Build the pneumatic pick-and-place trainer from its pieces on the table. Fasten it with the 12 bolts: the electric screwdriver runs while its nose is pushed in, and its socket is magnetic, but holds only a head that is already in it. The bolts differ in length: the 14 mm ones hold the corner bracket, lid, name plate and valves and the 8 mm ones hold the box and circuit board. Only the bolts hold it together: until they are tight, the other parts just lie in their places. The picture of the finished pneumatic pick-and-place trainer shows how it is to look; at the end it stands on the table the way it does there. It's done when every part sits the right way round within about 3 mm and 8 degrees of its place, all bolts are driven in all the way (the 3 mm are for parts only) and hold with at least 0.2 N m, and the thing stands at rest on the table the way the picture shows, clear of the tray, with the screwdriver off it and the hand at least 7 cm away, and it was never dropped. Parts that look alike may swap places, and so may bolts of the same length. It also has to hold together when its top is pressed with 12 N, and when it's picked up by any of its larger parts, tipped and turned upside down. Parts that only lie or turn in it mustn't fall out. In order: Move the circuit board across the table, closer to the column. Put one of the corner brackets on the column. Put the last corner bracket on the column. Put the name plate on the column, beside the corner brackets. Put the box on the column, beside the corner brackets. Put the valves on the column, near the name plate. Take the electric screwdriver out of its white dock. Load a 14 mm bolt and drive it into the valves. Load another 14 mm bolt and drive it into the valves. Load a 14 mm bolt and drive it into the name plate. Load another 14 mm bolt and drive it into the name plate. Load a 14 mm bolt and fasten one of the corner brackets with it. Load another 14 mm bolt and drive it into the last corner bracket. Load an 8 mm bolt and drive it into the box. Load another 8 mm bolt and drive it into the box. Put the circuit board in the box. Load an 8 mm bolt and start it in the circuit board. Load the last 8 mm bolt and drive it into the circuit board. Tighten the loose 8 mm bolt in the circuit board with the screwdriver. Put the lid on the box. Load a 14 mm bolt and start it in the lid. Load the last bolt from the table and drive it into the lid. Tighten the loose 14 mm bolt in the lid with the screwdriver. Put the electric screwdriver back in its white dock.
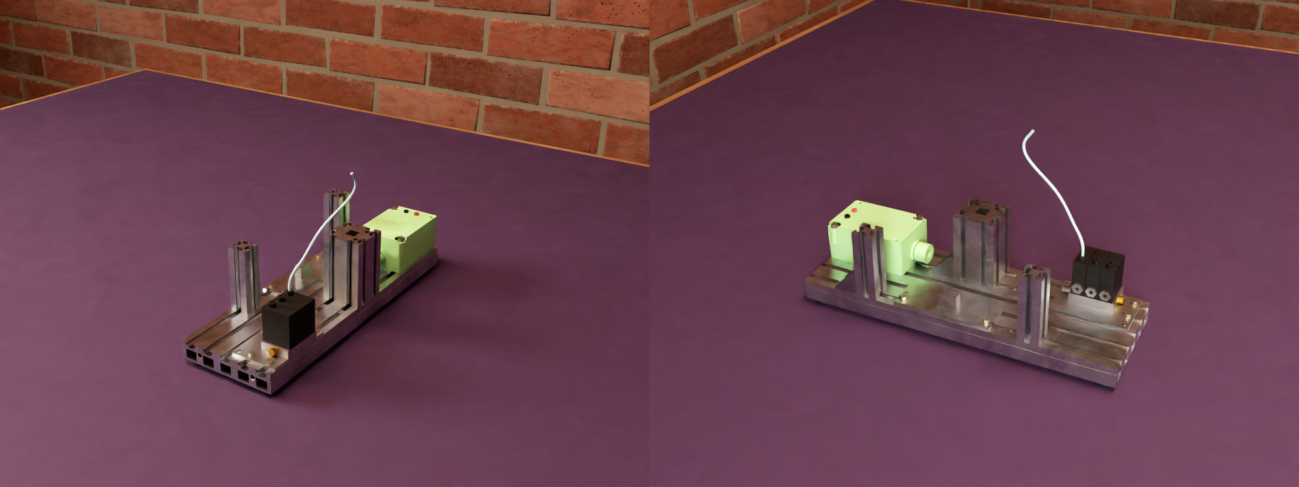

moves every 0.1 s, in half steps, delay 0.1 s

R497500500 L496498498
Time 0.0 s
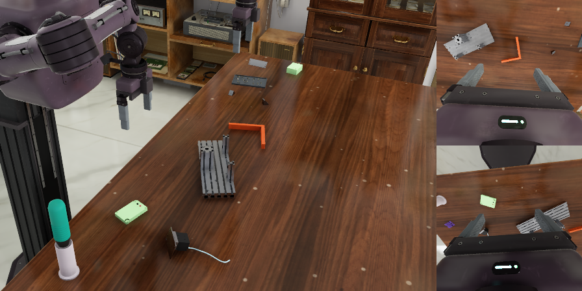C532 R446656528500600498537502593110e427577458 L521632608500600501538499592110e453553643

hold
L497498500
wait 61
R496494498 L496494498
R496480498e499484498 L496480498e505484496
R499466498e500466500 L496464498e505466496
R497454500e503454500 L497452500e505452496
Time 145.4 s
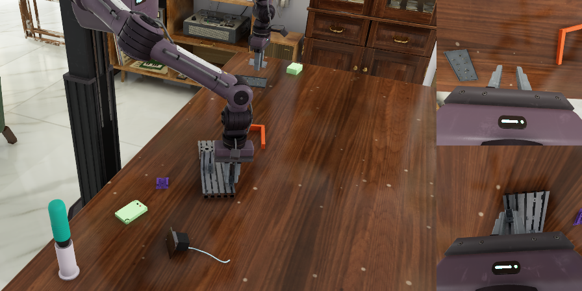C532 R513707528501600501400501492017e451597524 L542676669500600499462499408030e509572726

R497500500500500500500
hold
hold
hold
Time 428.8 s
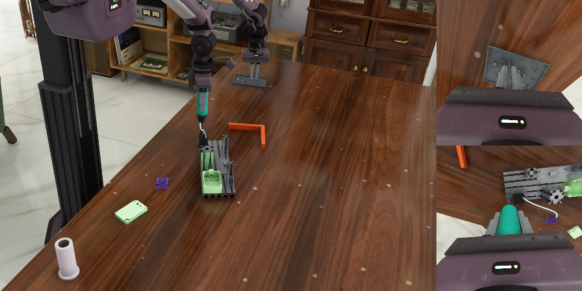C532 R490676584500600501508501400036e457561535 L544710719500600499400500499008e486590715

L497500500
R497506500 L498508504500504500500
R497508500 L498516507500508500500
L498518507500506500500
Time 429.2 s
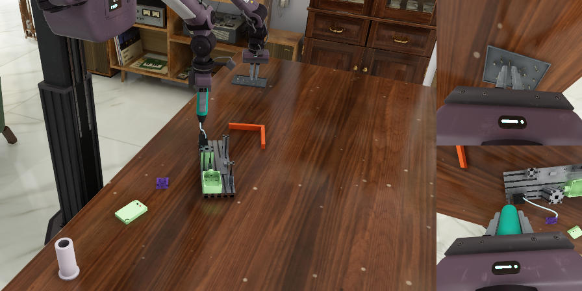C532 R490677584500600501508501400036e457561535 L544711720500600499400500501008e486591715

L498516504500504500500
L498510501
R496506498 L496504498
L499500498500500500500
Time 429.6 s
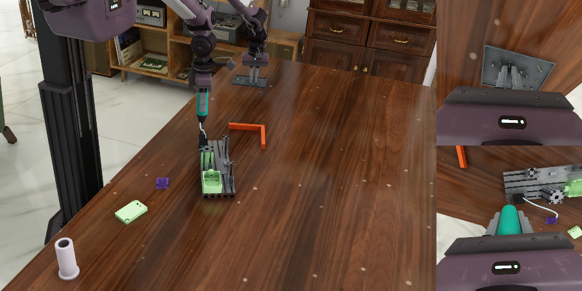C532 R490677584500600501508501400036e457561535 L544715721499600499400499504008e487593713

hold
hold
L496496498500500500503
L496496498500500500503
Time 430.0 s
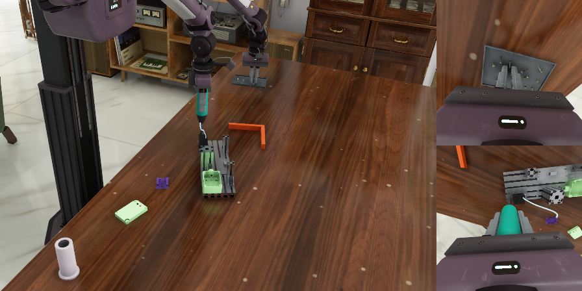C532 R490677584500600501508501400036e457561535 L544715721499600499400499504008e488594712

R497506500 L497498500500500500503
L497498500500500500503
L499498498500500500497
R496506498
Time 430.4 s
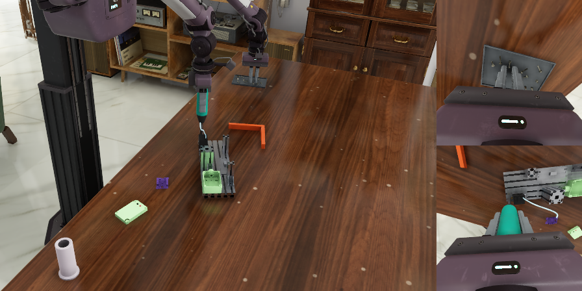C532 R490677584500600501508501400036e457561535 L544715721499600499400499504011e487594712

L497498497
L496496495500500500504
L496496493
L497498490
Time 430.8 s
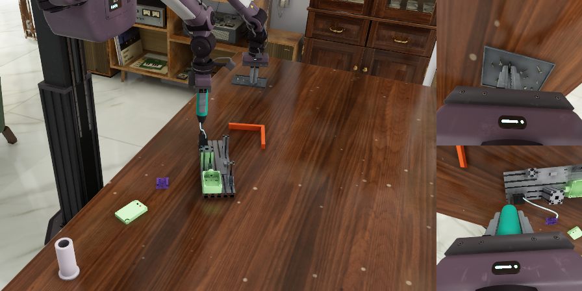C532 R490677584500600501509501400036e457561535 L544715720499600499400499504005e488594712

L497498490
L498496491
R497508500 L499496493
hold
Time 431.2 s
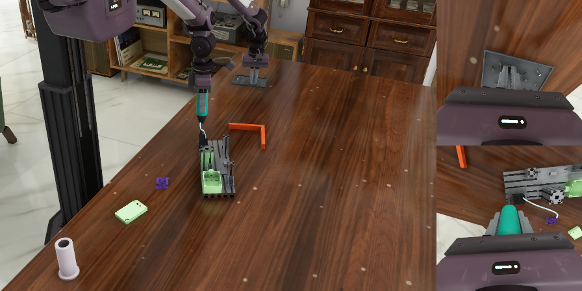C532 R490677584500600501508501400036e457561535 L544715718499600499400499504005e488593712

hold
L497502500
R496508498
L497502500
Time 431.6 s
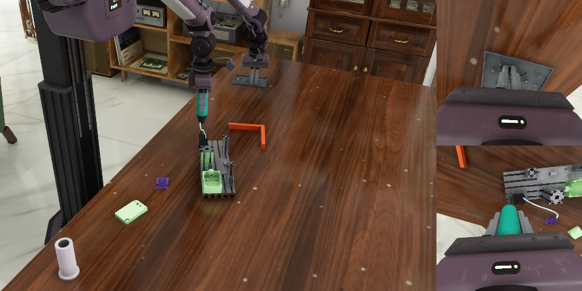C532 R490677584500600501508501400036e457561535 L544715718499600499400499504005e488594712

L497502500500500500495
hold
hold
hold
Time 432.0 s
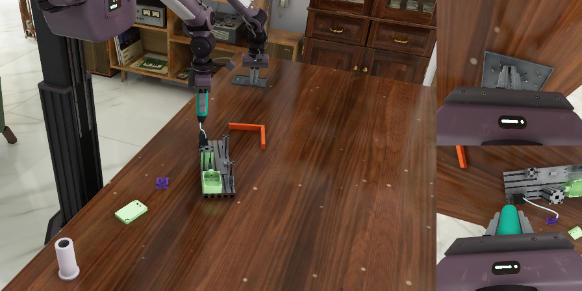C532 R490677584500600501508501400036e457561535 L544715718499600499400499504002e488594712

L496502498
hold
hold
hold
hold
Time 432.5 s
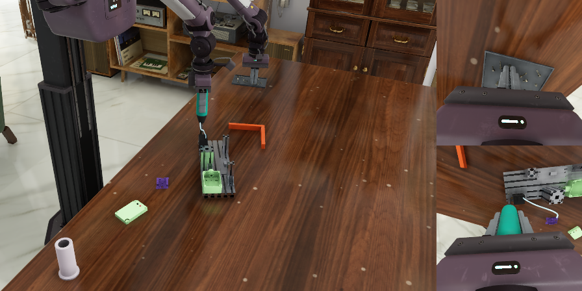C532 R490677584500600501508501400036e457561535 L544715718499600499400499504002e488594712

L496502498500500500500
hold
hold
hold
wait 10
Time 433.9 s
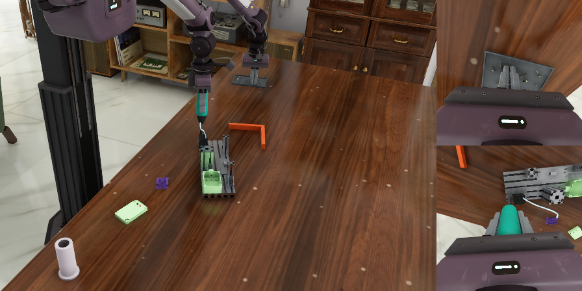C532 R490677584500600501508501400036e457561535 L544715718499600499400499504002e488594712

hold
hold
hold
hold
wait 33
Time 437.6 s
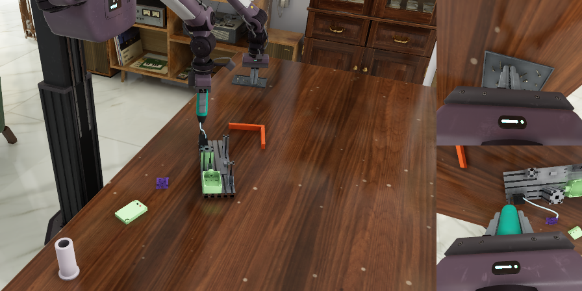C532 R490677584500600501508501400036e457561535 L544715718499600499400499504002e488594712

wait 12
L496500498
R497502500 L496490498
R497492500 L495478497
R497480500 L490468482494500500500
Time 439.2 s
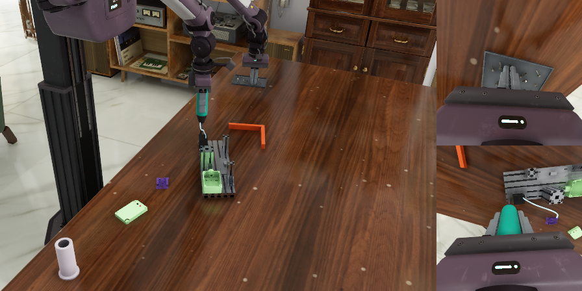C532 R490677584500600501508501400036e457561535 L544715718499600499400499504002e488593713

R497472500 L480466459484500500500
R497452500 L468470432474500501500
R496438498 L460476410466500500500
R501434504499508498500 L457478397463500500500
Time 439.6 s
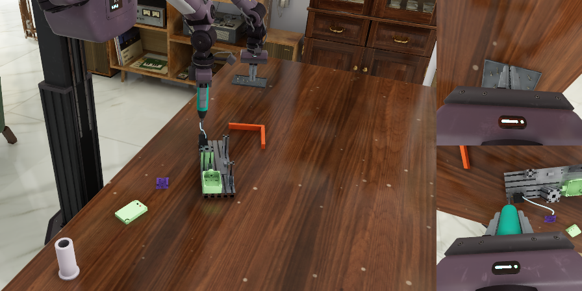C532 R490671585500600502508502400036e455558533 L541709709499599488400499504002e483588719

R509434516500518500500 L459480393462500501500
R520436533498534501500 L460480392462500501500
R532436546498550501500e509486545 L459480393462500501500
R532444549500552500500 L459480393460500500500e488502510
